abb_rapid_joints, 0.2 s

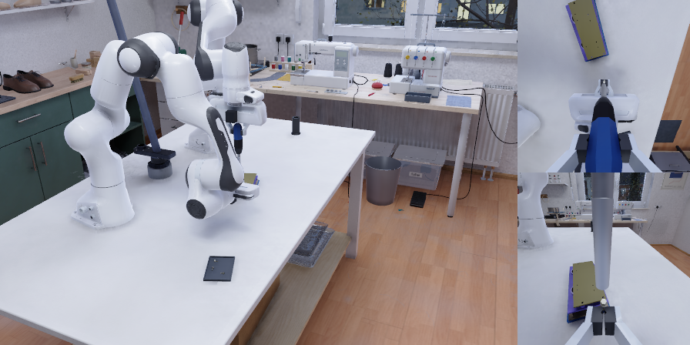R joints 6 28 0 142 95 82 10, 440 -126 861, 0 99 -12, 100 0 0, 2. L joints 40 13 12 107 -3 60 -36, 441 -119 1051, -1 0 -100, 100 0 -1, 28. Camera 1158 -1452 1587, -40 82 -42, 90 42 -2
T_ROB_R: MoveAbsJ [6.0,27.6,-0.1,142.5,94.7,82.0,9.8], vmax, fine, tool0;
T_ROB_R: g_MoveTo 2.2;
T_ROB_L: MoveAbsJ [40.2,13.4,12.1,107.4,-3.3,59.8,-36.2], vmax, fine, tool0;
T_ROB_L: g_MoveTo 28.1;

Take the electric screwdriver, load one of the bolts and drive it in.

T_ROB_R: g_MoveTo 3.5;
T_ROB_L: MoveAbsJ [40.2,13.7,12.1,107.8,-3.3,59.1,-36.0], vmax, fine, tool0;
T_ROB_L: g_MoveTo 0.0;
